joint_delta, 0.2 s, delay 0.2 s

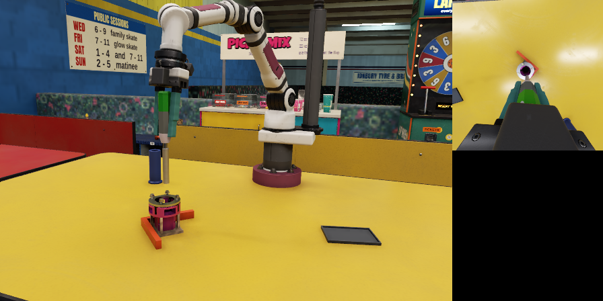R joints 20 37 68 -22 80 -34, 484 -173 230, 14 -3 -99, -16 -99 1, 28. Camera 1145 196 340, -93 -31 -20, -32 95 2

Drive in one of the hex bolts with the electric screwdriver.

R490512497505485515473
